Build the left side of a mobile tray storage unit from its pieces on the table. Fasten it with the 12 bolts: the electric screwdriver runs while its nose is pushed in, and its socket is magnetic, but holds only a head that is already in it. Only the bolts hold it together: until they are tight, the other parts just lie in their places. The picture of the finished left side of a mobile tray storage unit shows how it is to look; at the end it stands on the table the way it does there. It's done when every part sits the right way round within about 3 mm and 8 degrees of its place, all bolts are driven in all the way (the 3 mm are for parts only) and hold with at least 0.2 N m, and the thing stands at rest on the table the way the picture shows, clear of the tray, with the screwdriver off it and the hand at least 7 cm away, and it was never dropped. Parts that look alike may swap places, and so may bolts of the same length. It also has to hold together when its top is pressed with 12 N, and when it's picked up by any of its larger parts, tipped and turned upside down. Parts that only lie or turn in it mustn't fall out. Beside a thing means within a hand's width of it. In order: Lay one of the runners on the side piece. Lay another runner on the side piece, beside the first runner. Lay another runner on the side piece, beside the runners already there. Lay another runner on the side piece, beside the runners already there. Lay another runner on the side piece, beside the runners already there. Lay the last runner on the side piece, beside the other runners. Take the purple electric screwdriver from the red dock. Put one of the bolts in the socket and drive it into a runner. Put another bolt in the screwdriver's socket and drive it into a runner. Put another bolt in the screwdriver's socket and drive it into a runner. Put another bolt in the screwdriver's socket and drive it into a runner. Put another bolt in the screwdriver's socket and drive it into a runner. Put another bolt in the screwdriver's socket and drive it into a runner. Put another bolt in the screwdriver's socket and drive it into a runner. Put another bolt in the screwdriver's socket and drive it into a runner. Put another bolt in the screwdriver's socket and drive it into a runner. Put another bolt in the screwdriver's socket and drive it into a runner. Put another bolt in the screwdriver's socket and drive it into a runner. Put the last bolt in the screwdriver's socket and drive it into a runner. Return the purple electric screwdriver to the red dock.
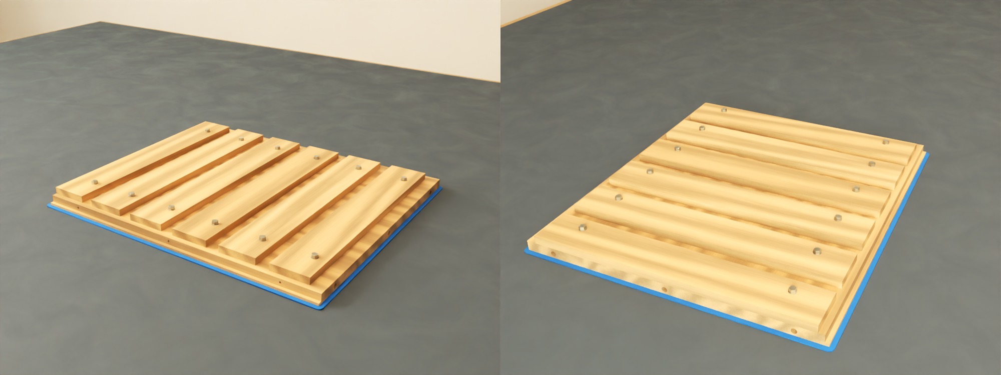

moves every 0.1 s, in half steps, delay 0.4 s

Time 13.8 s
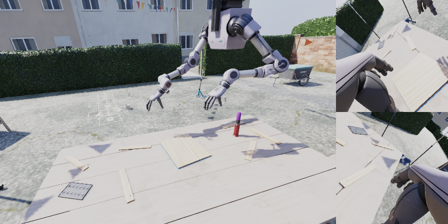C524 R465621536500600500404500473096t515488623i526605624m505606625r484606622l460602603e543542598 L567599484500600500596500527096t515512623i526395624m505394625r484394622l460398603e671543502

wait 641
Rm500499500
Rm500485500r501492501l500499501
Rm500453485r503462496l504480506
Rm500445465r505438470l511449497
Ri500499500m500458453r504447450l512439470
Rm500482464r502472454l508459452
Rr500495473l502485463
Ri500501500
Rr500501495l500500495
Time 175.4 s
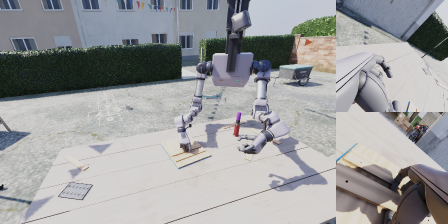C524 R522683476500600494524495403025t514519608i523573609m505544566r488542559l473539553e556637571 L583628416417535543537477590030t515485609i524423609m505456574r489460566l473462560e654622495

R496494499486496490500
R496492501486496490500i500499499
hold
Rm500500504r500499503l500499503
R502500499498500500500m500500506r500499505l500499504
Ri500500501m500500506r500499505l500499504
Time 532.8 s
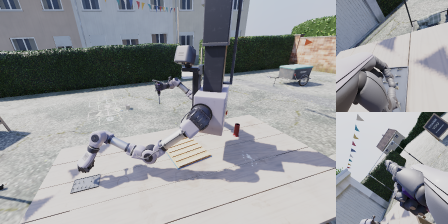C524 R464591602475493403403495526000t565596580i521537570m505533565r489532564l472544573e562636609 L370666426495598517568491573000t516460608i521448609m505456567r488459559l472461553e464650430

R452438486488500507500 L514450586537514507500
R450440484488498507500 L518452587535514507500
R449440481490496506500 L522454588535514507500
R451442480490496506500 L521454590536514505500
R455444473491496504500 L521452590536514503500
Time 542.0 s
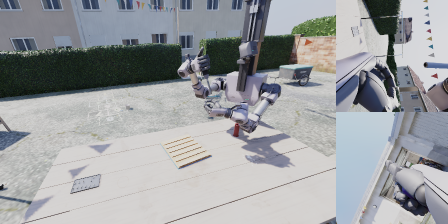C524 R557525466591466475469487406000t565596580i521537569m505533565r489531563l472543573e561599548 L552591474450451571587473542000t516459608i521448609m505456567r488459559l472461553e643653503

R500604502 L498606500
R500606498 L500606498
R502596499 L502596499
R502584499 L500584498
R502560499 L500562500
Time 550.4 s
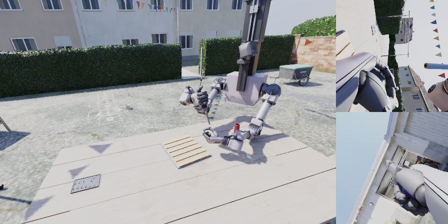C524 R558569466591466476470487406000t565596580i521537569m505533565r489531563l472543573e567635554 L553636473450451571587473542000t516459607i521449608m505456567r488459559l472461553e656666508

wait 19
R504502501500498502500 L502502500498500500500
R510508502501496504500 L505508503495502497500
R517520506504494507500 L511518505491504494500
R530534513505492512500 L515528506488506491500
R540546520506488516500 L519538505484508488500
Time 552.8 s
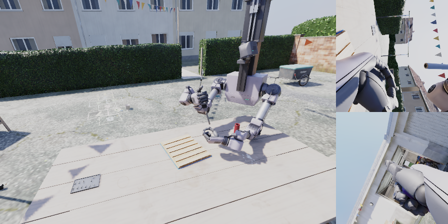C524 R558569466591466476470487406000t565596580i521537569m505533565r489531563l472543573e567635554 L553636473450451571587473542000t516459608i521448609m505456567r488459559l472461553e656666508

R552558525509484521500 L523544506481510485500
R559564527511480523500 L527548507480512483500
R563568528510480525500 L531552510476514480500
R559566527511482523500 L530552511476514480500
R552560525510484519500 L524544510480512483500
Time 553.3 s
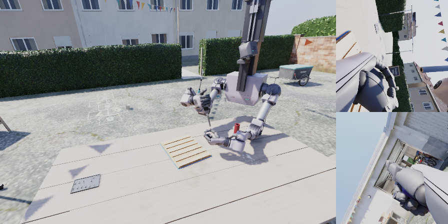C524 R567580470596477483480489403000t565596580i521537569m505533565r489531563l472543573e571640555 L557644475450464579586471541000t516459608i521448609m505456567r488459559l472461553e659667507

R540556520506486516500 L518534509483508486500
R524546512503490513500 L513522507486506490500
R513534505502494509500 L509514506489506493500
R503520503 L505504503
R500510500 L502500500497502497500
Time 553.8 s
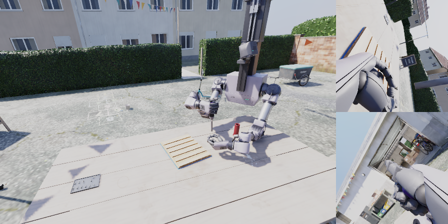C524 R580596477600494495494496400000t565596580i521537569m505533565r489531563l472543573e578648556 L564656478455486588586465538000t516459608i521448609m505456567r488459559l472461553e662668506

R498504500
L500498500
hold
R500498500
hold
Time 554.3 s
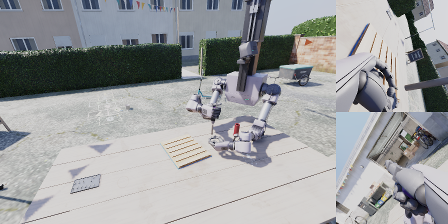C524 R583603478600498498498497400000t565596580i521537569m505533565r489531563l472543573e580650557 L566659479457494590585463538000t516459608i521448609m505456567r488459559l472461553e662668506

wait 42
L500500500502500499500t502497499
L500498500503498497500
L500498500503498495500
L502498500503498495500
L502498500503498497500
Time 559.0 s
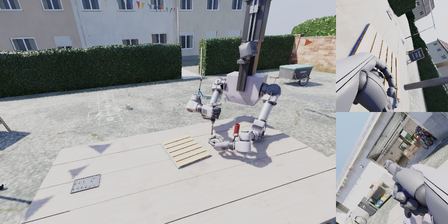C524 R583603478600498498498497400000t565596580i521537569m505533565r489531563l472543573e580650557 L566659479457494590585462537000t516459608i521448609m505456567r488459559l472461553e662668506

L502500500505498497500
L500500500505498495500
L500498500
L500498500503498497500
L502498500503498497500
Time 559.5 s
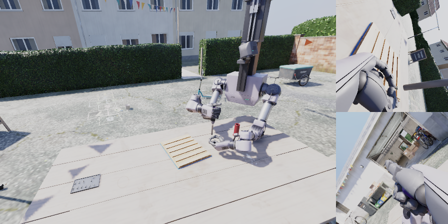C524 R583603478600498498498497400000t565596580i521537569m505533565r489531563l472543573e580650557 L567658479455493589583458538000t516459608i521448609m505456567r488459559l472461553e662669507

hold
L500500500
hold
hold
hold
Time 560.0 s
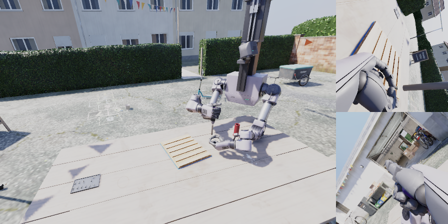C524 R583603478600498498498497400000t565596580i521537569m505533565r489531563l472543573e580650557 L567658479454492588581455538000t516459608i521448609m505456567r488459559l472461553e662669508

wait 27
Lt501498499
hold
hold
hold
hold
hold
L500498500498500500500
L500494500496500499500
L500492500494500501500
L500490500
L500490500
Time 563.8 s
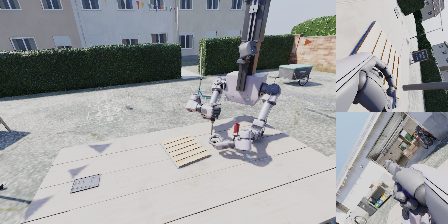C524 R583603478600498498498497400000t565596580i521537569m505533565r489531563l472543573e580650557 L567658479454492588581455538000t516459608i521448609m505456567r488459559l472461553e662669508

L500490500
L498492500
hold
L500496498
L500496498
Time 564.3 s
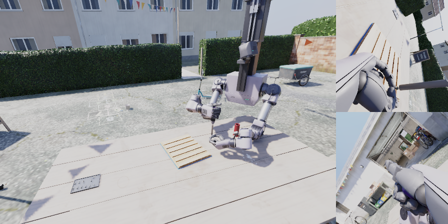C524 R583603478600498498498497400000t565596580i521537569m505533565r489531563l472543573e580650557 L567656479454494589581456539000t516459608i521448609m505456567r488459559l472461553e662669508

L500496500
hold
hold
hold
hold
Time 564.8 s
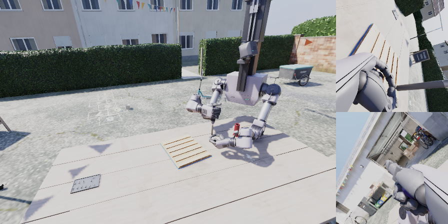C524 R583603478600498498498497400000t565596580i521537569m505533565r489531563l472543573e580650557 L567655479454494589581456539000t516459608i521448609m505456567r488459559l472461553e661668507

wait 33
L500498500
hold
hold
Lt501499500i500502499
Lt500501500i500499500
hold
Lt500501500i500499500
Lt500502500i500499500
Lt500502500i500498500
Lt500505500i501494500m500500501r500500501l500500501
Lm500501504r500501503l500501503
Lt500504501m500501505r500501505l500501504
Li500498501m500500505l500501504
L500500498m500500504r500500503l500501503
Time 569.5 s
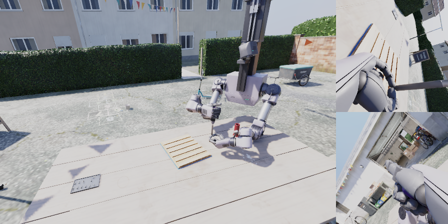C524 R583603478600498498498497400000t565596580i521537569m505533565r489531563l472543573e580650557 L567654479454494589581456539000t516462608i522445609m505456567r488459560l472461554e661668508

L505502495r500500502
L510502492498500500500
L515504489496500501500
R495504497500502502500 L512506486492502500500
R487510495500506502500 L509510482485502501500
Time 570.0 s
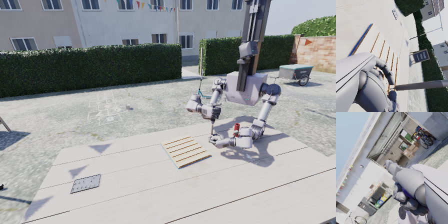C524 R583603478600498498498497400000t565596580i521537569m505533565r489531563l472543573e580650557 L567655479454494589581456539003t516466609i522441610m505457574r489460565l473462559e662668507

R469524490500512500500 L501514478475502502500
R454538485502516500500 L494520476467500502500
R443550482502522500500 L483524475458500502500
R437556480500524502500 L476526473450502502500
R443558482500524502500 L474526471448502502500
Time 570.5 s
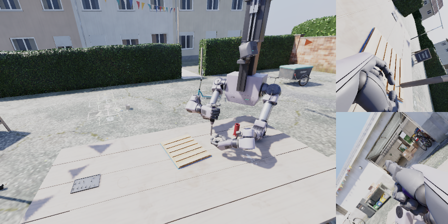C524 R578606477600498492492497400000t565596580i521537569m505533565r489531563l472543573e579651558 L570658474455507589582463544003t516466609i522441610m505457574r489460566l473462559e663668504

R456554485500518502500 L474526471446502501500
R474546489500512500500 L477524476450502502500
R487536493500508500500 L480520483458500502500
R495524497 L482518487467500502500
R500516498 L486512490475500500500
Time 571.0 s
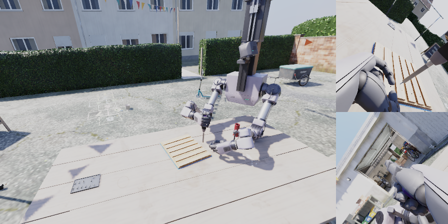C524 R565620472597498475475497403000t565596580i521537569m505533564r489531563l472543573e576654564 L564666467456543579583487554003t516466609i522441610m505457574r489460566l473462559e657664503

R500508500501500502500 L491506494485500501500
hold
R500500500
hold
hold
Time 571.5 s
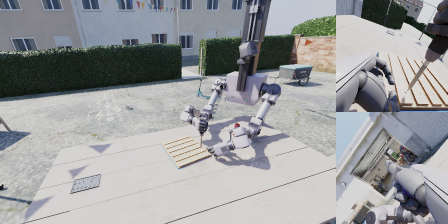C524 R564626471596498472472497404000t565596580i521537569m505533564r489531563l472543573e577656565 L560670464455559567584501555003t516466609i522441610m505457574r489460566l473462559e652662505

hold
hold
hold
hold
hold
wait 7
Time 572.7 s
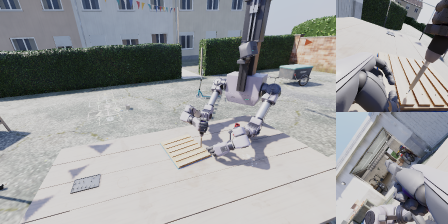C524 R564626471596498472472497404000t565596580i521537569m505533564r489531563l472543573e577656565 L560670464455559567584502555003t516466609i522441610m505457574r489460566l473462559e652662505

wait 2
R498502500
R497506497
R497508497
R498506500
R498504500
R500504500
hold
R500502500
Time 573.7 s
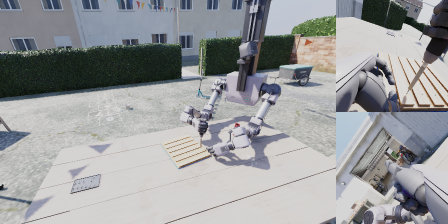C524 R563627471596498472472497404000t565596580i521537569m505533564r489531563l472543573e576656565 L560670464455559567584502555003t516466609i522441610m505457574r489460566l473462559e652662505

R500502500
R500504500
hold
hold
hold
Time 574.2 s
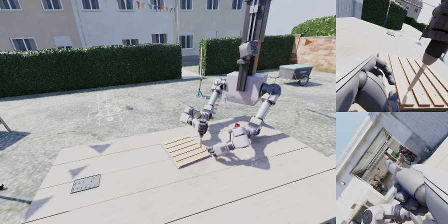C524 R563628471596498472472497404000t565596580i521537569m505533564r489531563l472543573e577656566 L560670464455559567584502555003t516466609i522441610m505457574r489460566l473462559e652662505

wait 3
R498504500
R498508500
R500510500
R500510500
R500512498
R500514500
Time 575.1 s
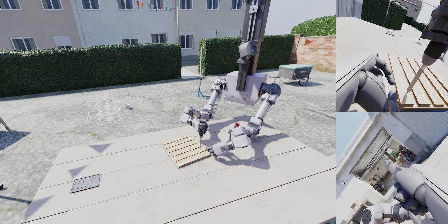C524 R563629471596498472472497404000t565596580i521537569m505533564r489531563l472543573e577656566 L560670464455559567584502555003t516466609i522441610m505457574r489460566l473462559e652662505

hold
hold
R498508500
R498510500
hold
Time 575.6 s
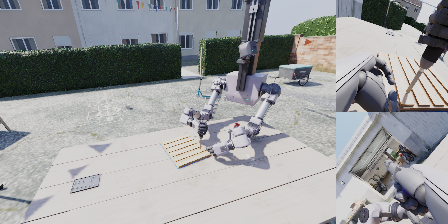C524 R563631471596499472472497404000t565596580i521537569m505533564r489531563l472543573e577657566 L560670463455559567584502555003t516466609i522441610m505457574r489460566l473462559e652662505

hold
hold
hold
R500510502
hold
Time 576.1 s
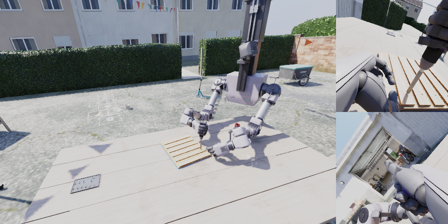C524 R563631470596499472472497404000t565596580i521537569m505533564r489531563l472543573e577657566 L560670463455559567584502555003t516466609i522441610m505457574r489460566l473462559e652662505

hold
hold
R498510501
hold
hold
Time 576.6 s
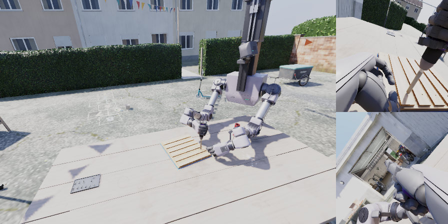C524 R563631470596499472472497404000t565596580i521537569m505533564r489531563l472543573e577657566 L560670463455559567584502555003t516466609i522441610m505457574r489460566l473462559e652662505

hold
hold
R498510501
hold
hold
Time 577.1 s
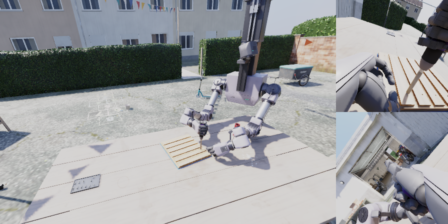C524 R563632470596499472472497404000t565596580i521537569m505533564r489531563l472543573e577657566 L560670463455559567584502555003t516466609i522441610m505457574r489460566l473462559e652662505

R500510502
hold
hold
hold
R498510501
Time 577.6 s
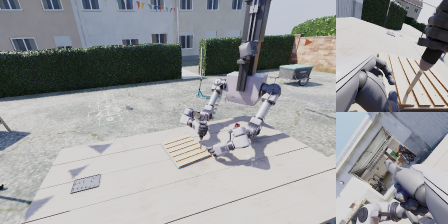C524 R563632470596499472472497404000t565596580i521537569m505533564r489531563l472543573e577657566 L560670463455559567584502555003t516466609i522441610m505457574r489460566l473462559e652662505

hold
hold
hold
hold
R498510501
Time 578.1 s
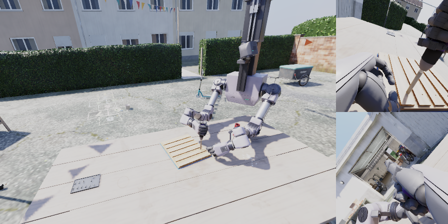C524 R563632470596499472472497404000t565596580i521537569m505533564r489531563l472543573e577657566 L560670463455559567584502555003t516466609i522441610m505457574r489460566l473462559e652662505

hold
hold
R500510502
hold
hold
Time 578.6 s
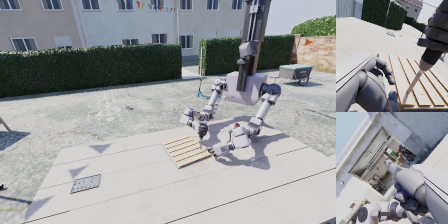C524 R563632470596499472472497404000t565596580i521537569m505533564r489531563l472543573e577657566 L560670463455559567584502555003t516466609i522441610m505457574r489460566l473462559e652662505

R498510501
hold
R498510501
hold
hold
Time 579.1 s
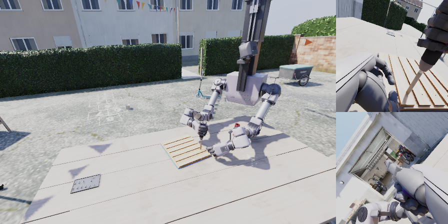C524 R563632470596499472472497404000t565596580i521537569m505533564r489531563l472543573e577657566 L560670463455559567584502555003t516466609i522441610m505457574r489460566l473462559e652662505

hold
R498510501
hold
R500510502
hold
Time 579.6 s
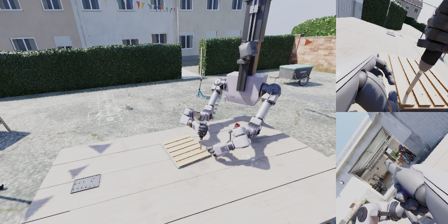C524 R563632470596499472472497404000t565596580i521537569m505533564r489531563l472543573e577657566 L560670463455559567584502555003t516466609i522441610m505457574r489460566l473462559e652662505

hold
R498510501
hold
R498510501
hold
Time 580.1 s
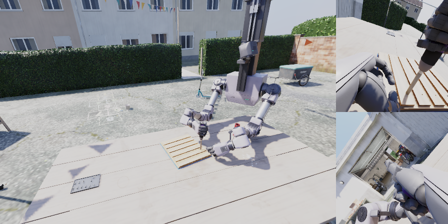C524 R563633470596499472472497404000t565596580i521537569m505533564r489531563l472543573e577657566 L560670463455559567584502555003t516466609i522441610m505457574r489460566l473462559e652662505

hold
Ri500502495m500504494r500502496l500500498
hold
R500510502
hold
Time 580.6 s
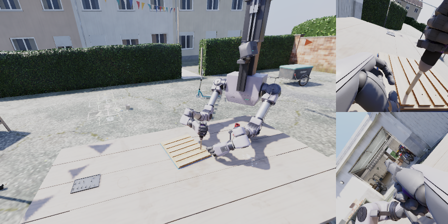C524 R563633471596499473473497404000t565596580i521536568m505532563r489531562l472543573e577657566 L560670463455559567584502555003t516466609i522441610m505457574r489460566l473462559e652662505

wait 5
R498506501
R498502501
R498498501
R498494501
R498488501
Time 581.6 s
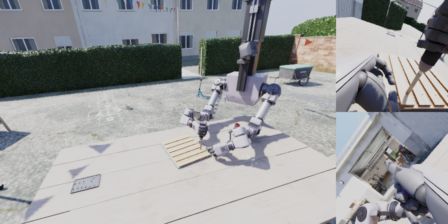C524 R563633470596500472472497404000t565596580i521536568m505532563r489531562l472543573e577657566 L560670463455559567584502555003t516466609i522441610m505457574r489460566l473462559e652662505

R500482502
R500472500
R500472500
R500474500
R500482500
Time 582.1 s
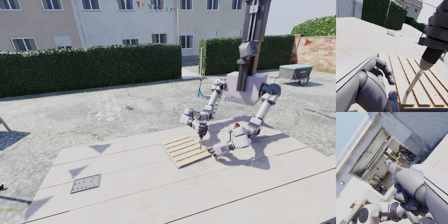C524 R563630471596498472472497404000t565596580i521536568m505532563r489531562l472543573e577656566 L560670464455559567584502555003t516466609i522441610m505457574r489460566l473462559e652662505

R499490498 L500502500
hold
R500498500
hold
hold
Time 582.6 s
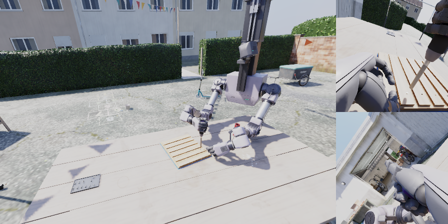C524 R563625471596498472472497404000t565596580i521536568m505532563r489531562l472543573e576655565 L560670464455559567584502555003t516466609i522441610m505457574r489460566l473462559e652662505

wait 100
L500500498t500499500i500501500
R495498505 L507500489501498496500
R491496510 L518500478500494492500
R488494514500502500500 L532500462499488487500
R486490515500504500500 L545500449498484481500
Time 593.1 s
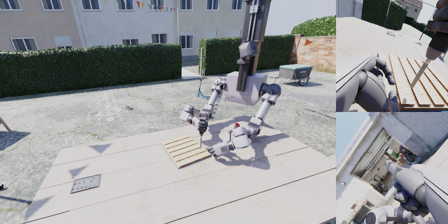C524 R563625471596498472472497404000t565596580i521536568m505532563r489531562l472543573e576655565 L560670463455559567584502555002t516466609i522441610m505457574r489460566l473462559e653662505

R482488522 L559502434497482477500
R476484529500504502500 L570502424496480474500
R471482534500504502500 L577502422496478472500
R469482536500506500500 L577502428498476473500
R468480539500506500500 L579500429498476475500
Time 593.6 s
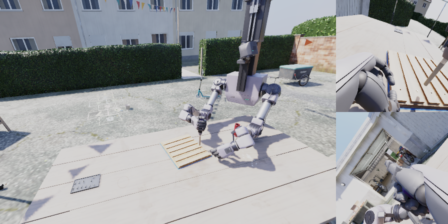C524 R560623475596498471470497404000t565596580i521536568m505532563r489531562l472543573e574656568 L569671453456566561577492564001t516465609i522441610m505457574r489460566l473462559e656662500

R467478543500506502500 L580500427496476476500
R464478545500506502500 L579500429496476476500
R462480546500506500500 L581500429496476476500
R464480547500506500500 L585500430496476476500
R466480545500506500500 L586502435495476478500
